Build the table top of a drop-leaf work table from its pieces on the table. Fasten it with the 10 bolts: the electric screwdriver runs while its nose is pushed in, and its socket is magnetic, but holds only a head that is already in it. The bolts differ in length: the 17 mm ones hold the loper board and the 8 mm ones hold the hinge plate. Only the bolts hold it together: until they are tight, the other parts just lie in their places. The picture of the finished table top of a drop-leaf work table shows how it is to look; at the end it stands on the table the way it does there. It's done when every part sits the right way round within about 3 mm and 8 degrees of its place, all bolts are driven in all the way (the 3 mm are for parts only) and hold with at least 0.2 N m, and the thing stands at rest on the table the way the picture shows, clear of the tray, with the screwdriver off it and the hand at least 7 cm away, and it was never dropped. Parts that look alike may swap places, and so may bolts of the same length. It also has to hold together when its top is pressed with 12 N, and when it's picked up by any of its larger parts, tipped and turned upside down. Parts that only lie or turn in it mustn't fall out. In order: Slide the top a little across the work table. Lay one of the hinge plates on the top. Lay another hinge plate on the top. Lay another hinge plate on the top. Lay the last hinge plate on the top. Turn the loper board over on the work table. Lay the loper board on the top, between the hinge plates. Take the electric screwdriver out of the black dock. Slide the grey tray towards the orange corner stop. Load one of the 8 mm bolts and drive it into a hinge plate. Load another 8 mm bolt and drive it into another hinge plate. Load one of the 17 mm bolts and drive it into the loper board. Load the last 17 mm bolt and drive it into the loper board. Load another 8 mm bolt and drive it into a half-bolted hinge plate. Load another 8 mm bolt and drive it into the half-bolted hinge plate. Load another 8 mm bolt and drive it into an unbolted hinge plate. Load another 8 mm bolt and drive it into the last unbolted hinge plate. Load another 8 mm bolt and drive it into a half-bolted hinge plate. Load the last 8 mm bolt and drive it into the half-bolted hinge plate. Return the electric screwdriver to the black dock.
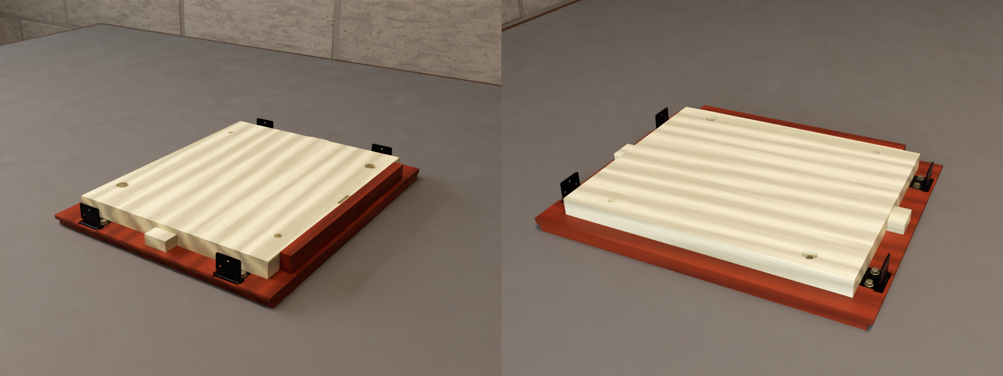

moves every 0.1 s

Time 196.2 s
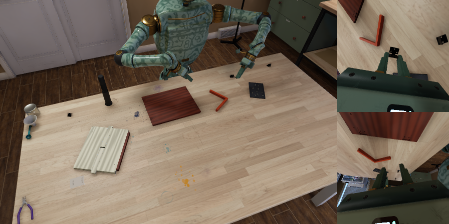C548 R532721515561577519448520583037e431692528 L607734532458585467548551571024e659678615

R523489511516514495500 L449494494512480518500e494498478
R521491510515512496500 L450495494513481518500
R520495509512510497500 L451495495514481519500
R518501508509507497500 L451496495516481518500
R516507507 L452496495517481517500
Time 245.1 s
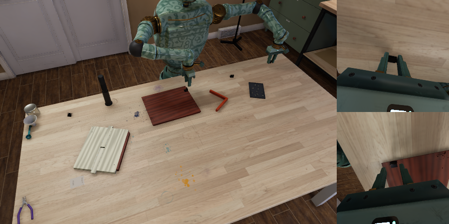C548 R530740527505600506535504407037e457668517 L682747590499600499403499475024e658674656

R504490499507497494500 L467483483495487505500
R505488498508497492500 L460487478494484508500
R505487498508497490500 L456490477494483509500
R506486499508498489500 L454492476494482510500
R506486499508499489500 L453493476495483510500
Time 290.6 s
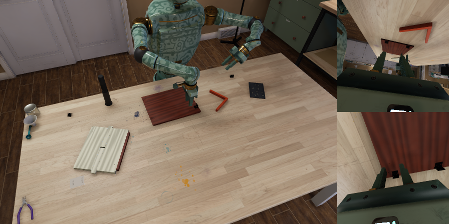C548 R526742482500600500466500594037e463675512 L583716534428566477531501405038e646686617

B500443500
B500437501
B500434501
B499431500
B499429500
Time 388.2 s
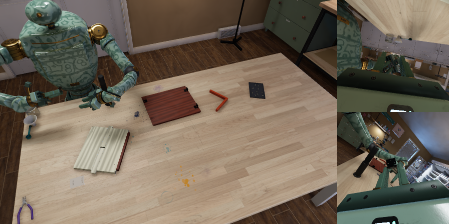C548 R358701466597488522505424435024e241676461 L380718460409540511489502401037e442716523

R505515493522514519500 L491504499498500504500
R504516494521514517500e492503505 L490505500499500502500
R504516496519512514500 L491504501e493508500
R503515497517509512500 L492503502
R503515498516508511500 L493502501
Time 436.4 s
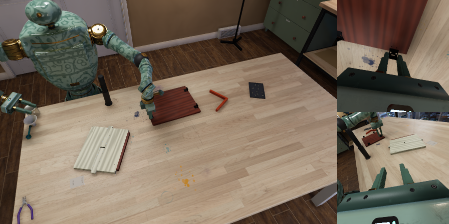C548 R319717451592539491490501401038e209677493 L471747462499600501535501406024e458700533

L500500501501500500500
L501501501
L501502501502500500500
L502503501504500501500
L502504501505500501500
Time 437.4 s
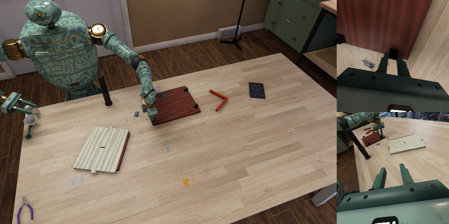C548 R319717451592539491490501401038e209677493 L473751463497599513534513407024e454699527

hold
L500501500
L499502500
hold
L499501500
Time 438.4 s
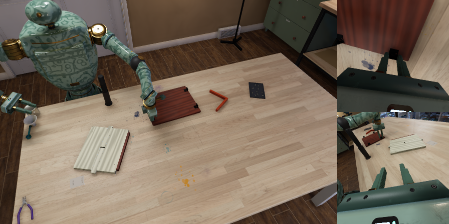C548 R319717451592539491490501401038e210677493 L473753463497599514535514407024e453700526

hold
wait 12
L499500500500500501500
hold
L500500500
hold
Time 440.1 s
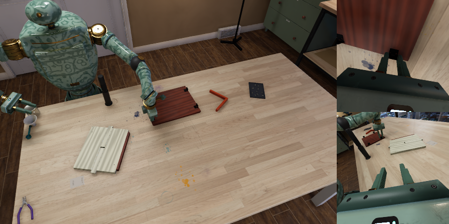C548 R319717451592539491490501401038e210677493 L473753463496599514534514407024e453700525

L500501500
hold
L501501499
hold
L501501498499499500500
L501501498497499500500
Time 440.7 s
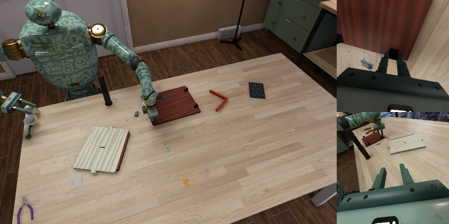C548 R319717451592539491490501401038e209677493 L473753462496599513535514407024e453699525

L501501499496500499500
L501502500494500498500
L500502500493500498500
L500502501493500498500
L500502502496500499500
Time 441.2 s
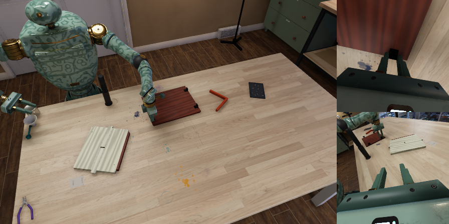C548 R319717451592539491490501401038e209677493 L473753462500600502535502406024e456702532

L500502502498500500500
hold
L500502502
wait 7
L500502502501500500500
hold
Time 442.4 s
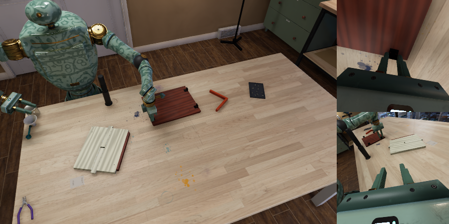C548 R319717451592539491490501401038e209677493 L473753462500600501535501406024e457702533

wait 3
L500501501
L500500501500500501515
L500500500500500501513
L500499500
hold
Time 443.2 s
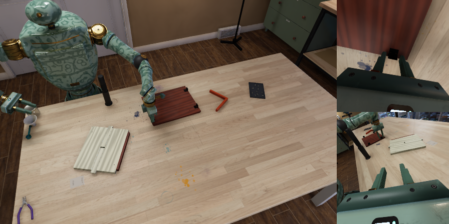C548 R319717451592539491490501401038e209677493 L473753462499600501535501406037e457702533

hold
L500496501
L501492501
L500484501
L499478500
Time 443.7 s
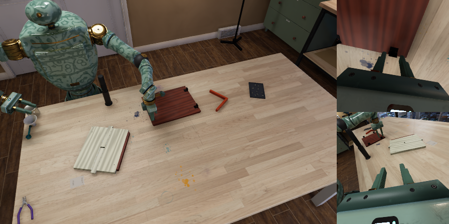C548 R319717451592539491490501401038e209677493 L473748462500600501535501406037e458701533

L500478500
L500484501
L500491501
hold
hold
hold
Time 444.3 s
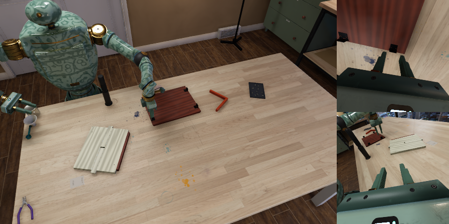C548 R319717451592539491490501401038e209677493 L473743462499600501535502406037e459698533

hold
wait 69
L500502500
L499505500500500498500
L499510500501500497500
L499513500501500496500
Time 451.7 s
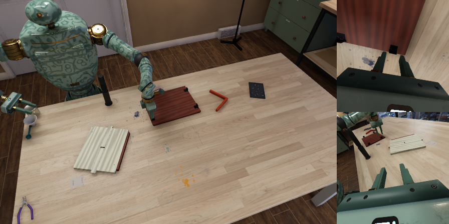C548 R319717451592539491490501401038e209677493 L473746462502600502535501406037e458699533

L499515500501500496500
L499515501501500496500
L500512501
L500509500
L500506500
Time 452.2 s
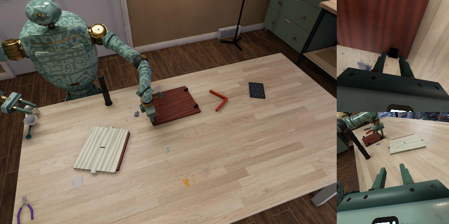C548 R319717451592539491490501401038e209677493 L473753462507600504535501406037e457702532

L501503501
hold
L500500501
L500500501500500500464
hold
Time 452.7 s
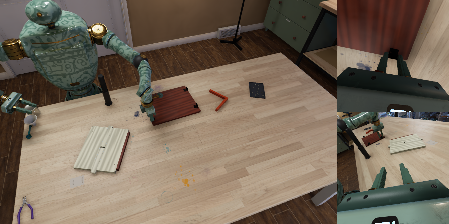C548 R319717451592539491490501401038e209677493 L473753462507600504535501406024e457702533

L500499500
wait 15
L500498501
L500497501
L499494500499500501500
L498491500499500502500
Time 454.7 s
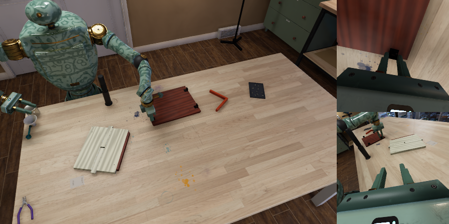C548 R319717451592539491490501401038e209677493 L473752462506600503535501406024e457702533

L497489500499501503500
L496488500499501505500
L496490499498500505500
L498493500499500504500
hold
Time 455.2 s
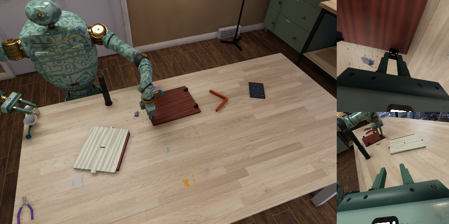C548 R319717451592539491490501401038e209677493 L472747462499600501535501406024e458700533

L499498500
hold
hold
L500500501
hold
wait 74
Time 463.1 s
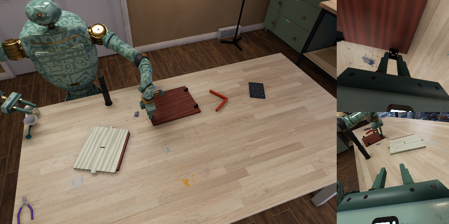C548 R319717451592539491490501401038e209677493 L471747462499600501534501406024e458700533

L500501501
L501502501501499501500
L502503501503499501500
L502504501504499501500
L501505501504499501500
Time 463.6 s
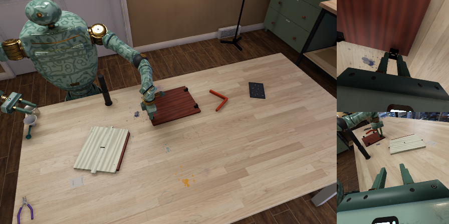C548 R319717451592539491490501401038e209677493 L472749462497600505536506407024e457700531

L502504501504499501500
L502504501504499501500
L502505501504499501500
L501504501503500501500
L501503501502500500500
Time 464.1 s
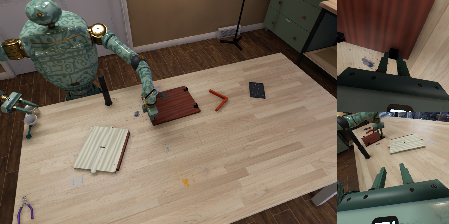C548 R319717451592539491490501401038e209677493 L473752463494599512536513408024e454699526

L500502500
L500502500
L499501500
L499501500
L499501500
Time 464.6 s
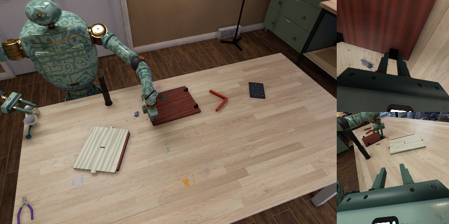C548 R319717451592539491490501401038e209677493 L473753462495599512537513408024e454700526

L499501500
L499502500
L500500500
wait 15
L499499501
L499499501500500501500
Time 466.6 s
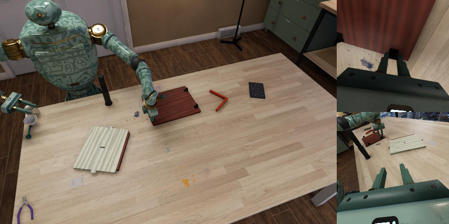C548 R319717451592539491490501401038e209677493 L473753462495599513537513408024e454700526

L500500501
hold
hold
L501500500
hold
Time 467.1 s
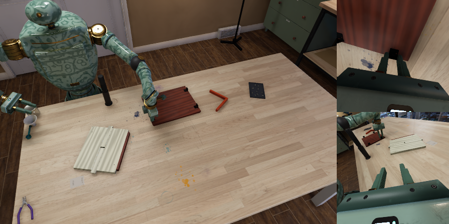C548 R319717451592539491490501401038e209677493 L473753462494599513537514408024e453699525

L501500499
L501500498499500500500
L500501498498500499500
L500501499496500499500
L500501500493500498500
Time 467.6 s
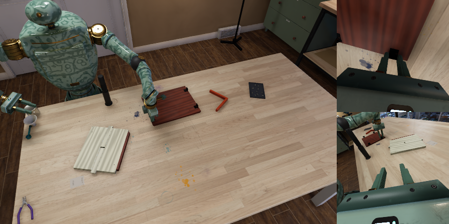C548 R319717451592539491490501401038e210677493 L473753462495600509537510408024e454700526

L500502500493500498500
L500501501494500498500
L500501501496500499500
L500501502
hold
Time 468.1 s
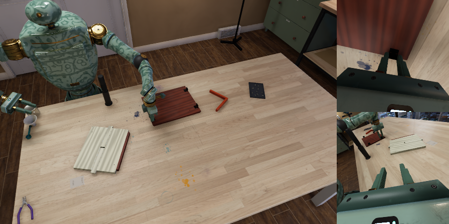C548 R319717451592539491490501401038e209677493 L473753462498600501537501407024e457702533

L500502502500500500500
hold
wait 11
L500501501
L500499501500500501514
L500499500500500501513
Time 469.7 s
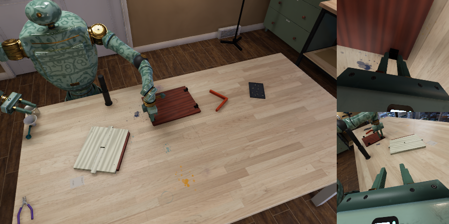C548 R319717451592539491490501401038e209677493 L473753462498600500537501407031e457702533

hold
L499499500
hold
L500496501
L500492501
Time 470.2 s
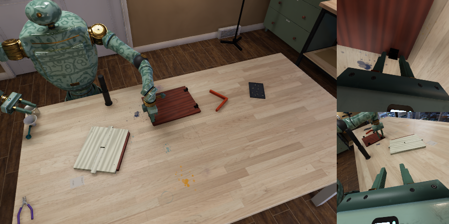C548 R319717451592539491490501401038e209677493 L473752462497600500537501407037e457702533

L500484501
L500478501
L500478500
L499484500
L499491500
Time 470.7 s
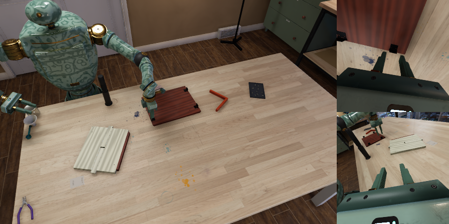C548 R319717451592539491490501401038e209677493 L473743462498600500537501407037e459698533

L500496501
hold
hold
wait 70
L500501500500500499500
L500504500501500498500
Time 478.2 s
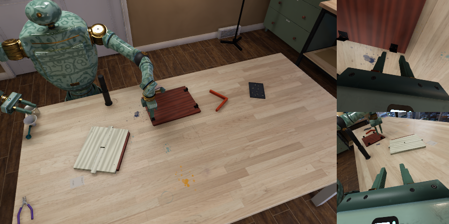C548 R319717451592539491490501401038e209677493 L473743462498600500537501407037e459698533

L499509500501501497500
L500514500501501495500
L500516501502501495500
L500515500502501495500
L500512500
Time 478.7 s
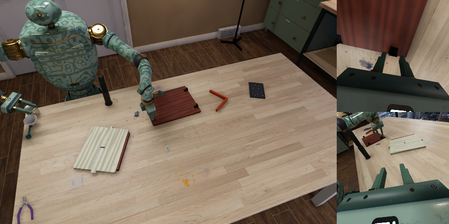C548 R319717451592539491490501401038e209677493 L473750462506600504535501406037e457701532

L500509501
L501506501
L501503501
L500502500
hold
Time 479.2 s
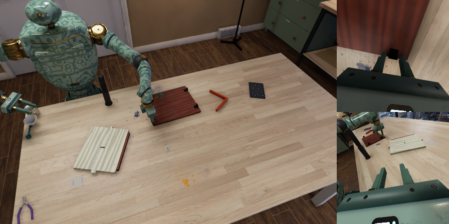C548 R319717451592539491490501401038e209677493 L474753462506600504535501406037e457702532

hold
L500499501500500500464
hold
hold
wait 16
L499498500
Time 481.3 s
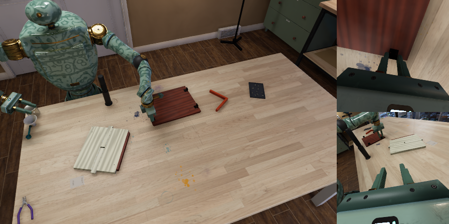C548 R319717451592539491490501401038e209677493 L474753462506600504535501406024e457702532

L499495500
L499492500499500501500
L499490500499500502500
L497489500499500504500
L496489500498500505500
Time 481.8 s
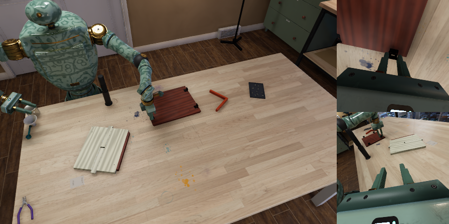C548 R319717451592539491490501401038e209677493 L472749462502600502535501406024e457701532

L496491500498500505500
L497495500499501503500
L499498500
L500499500500500501500
hold
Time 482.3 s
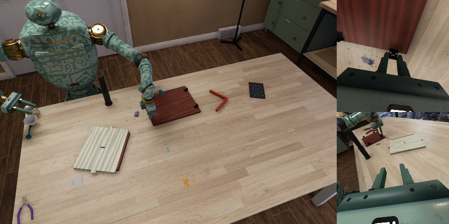C548 R319717451592539491490501401038e209677493 L472747461498600501535501406024e458700533

hold
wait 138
L500500501
L500501501501500500500
L501503501503500500500
L502504501504500500500
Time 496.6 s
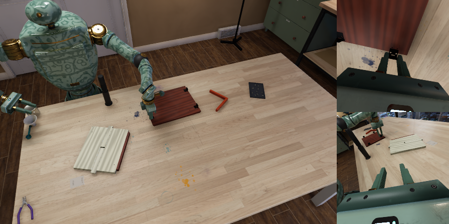C548 R319717451592539491490501401038e209677493 L472748462498600504535504406024e457700532

L502504501504500501500
L502503501504500501500
L502504501504500500500
L502504501504500500500
L502504501504500500500
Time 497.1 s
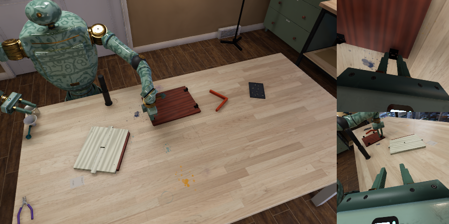C548 R319717451592539491490501401038e209677493 L473751462496599511535512407024e455699527

L501503501503500500500
L500503501
hold
L499501500
L499501500
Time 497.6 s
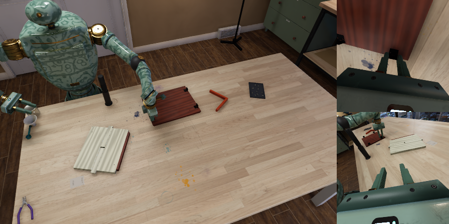C548 R319717451592539491490501401038e209677493 L473752462497599513535514407024e454699525

L499502500
hold
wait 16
L500500501
L501500501501501501500
L501501501
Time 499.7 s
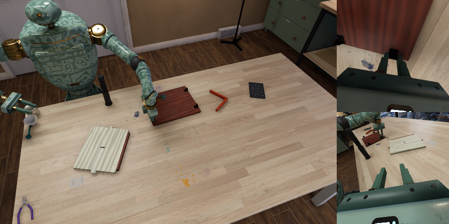C548 R319717451592539491490501401038e209677493 L473753462496599514534515407024e453699525

L501501500
hold
L501501500
L502501499
L502501498
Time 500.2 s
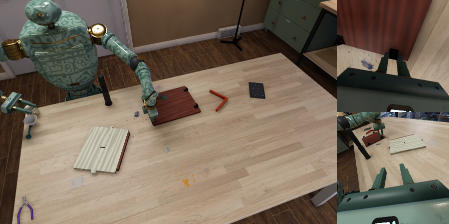C548 R319717451592539491490501401038e209677493 L474753462496599514534515407024e453699524

L501501498498500500500
L500501499497500499500
L501502499495500498500
L501502500493500498500
L500502500493500498500
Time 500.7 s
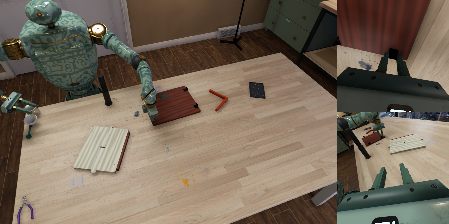C548 R319717451592539491490501401038e210677493 L474753462499600506534506406024e455700528

L500502501494500498500
hold
L500502502499500500500
hold
hold
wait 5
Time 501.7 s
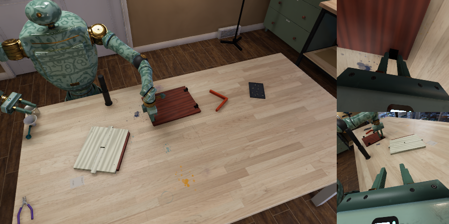C548 R319717451592539491490501401038e209677493 L474753462500600502534501406024e457702532

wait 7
L501500501
L501500501501500501514
L501500501500500500513
L501499501500500500500
hold
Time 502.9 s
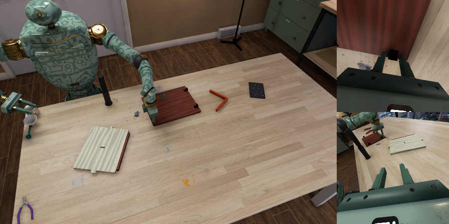C548 R319717451592539491490501401038e209677493 L474753462500600502534502406038e457702532

hold
L500495500
L500489500
L499482501
L499477501
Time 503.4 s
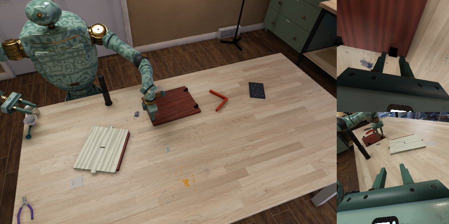C548 R319717451592539491490501401038e209677493 L474747462500600502534502406037e458700532

L500480501
L500486500
L500493500
hold
hold
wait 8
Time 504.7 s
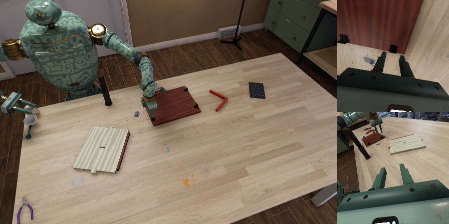C548 R319717451592539491490501401038e209677493 L474742462500600502534502406037e458697532

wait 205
R501497499
R504493497
R509485494500500500504
R514477490
R517471487
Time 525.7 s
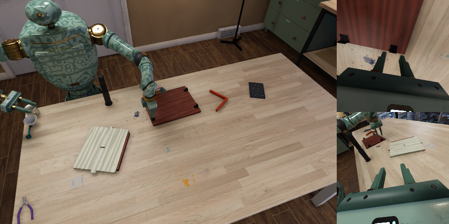C548 R323711448592539491490501401042e212675489 L474742462500600502534502406037e458697532

R518469486
R516473488
R511481492
R505490497500500500503
R501496499
